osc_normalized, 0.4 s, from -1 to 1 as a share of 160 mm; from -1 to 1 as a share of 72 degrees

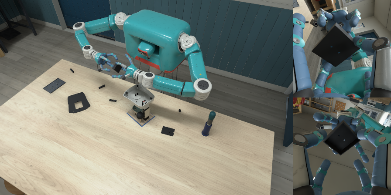R 397 -53 344, 0 100 -1, -87 1 50, 68, tips 0 -41 123, 41 0 123, 0 40 123, -41 0 123. L 386 0 350, 0 -100 0, 50 0 86, 52, tips 0 32 123, 76 0 122, 0 -33 123, -76 0 122. Base. Camera 1027 689 1079, -54 -41 -74, -60 80 -1

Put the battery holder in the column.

[0.000, 0.000, 0.000, 0.000, 0.000, 0.000, -0.08, 0.000, 0.000, 0.000, 0.000, 0.000, 0.000, 0.000, 0.000, 0.000, 0.000, 0.000, 0.000, 0.004, 0.002, 0.006, 0.003, -0.002, -0.001, 0.42, 0.000, 0.000, 0.000, 0.000, 0.000, 0.000, 0.000, 0.000, 0.000, 0.000, 0.000, 0.000, 0.000, 0.000, 0.000]
